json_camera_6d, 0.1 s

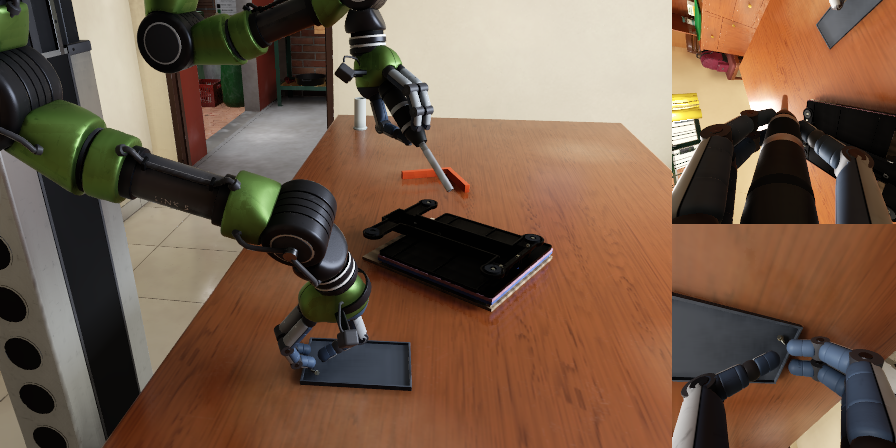R -30 185 762, -25 82 51, -92 -3 -39, 7, tips 0 -13 129, 12 11 130, -12 11 131. L 119 -149 866, 47 84 -27, -44 49 76, 19, tips 0 21 145, 12 -16 146, -12 -14 145. Base. Camera 511, -2 -91 -42
{"right": {"position": [-0.030, 0.185, 0.762], "rotation": [0.306, 0.569, -0.764, -0.919, -0.031, -0.392], "gripper": 0.007, "thumb": [0.000, -0.013, 0.129], "index": [0.012, 0.011, 0.130], "middle": [-0.012, 0.011, 0.131]}, "left": {"position": [0.119, -0.149, 0.866], "rotation": [-0.765, 0.241, -0.598, -0.436, 0.490, 0.755], "gripper": 0.019, "thumb": [0.000, 0.021, 0.145], "index": [0.012, -0.016, 0.146], "middle": [-0.012, -0.014, 0.145]}, "base": [0.000, 0.000, 0.000]}

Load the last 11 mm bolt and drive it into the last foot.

{"right": {"position": [-0.030, 0.185, 0.762], "rotation": [0.306, 0.569, -0.764, -0.920, -0.031, -0.392], "gripper": 0.007, "thumb": [0.000, -0.012, 0.129], "index": [0.012, 0.011, 0.130], "middle": [-0.012, 0.012, 0.131]}, "left": {"position": [0.114, -0.146, 0.852], "rotation": [-0.865, 0.230, -0.446, -0.318, 0.436, 0.842], "gripper": 0.004, "thumb": [0.000, -0.011, 0.129], "index": [0.012, 0.012, 0.132], "middle": [-0.012, 0.007, 0.135]}, "base": [0.000, 0.000, 0.000]}
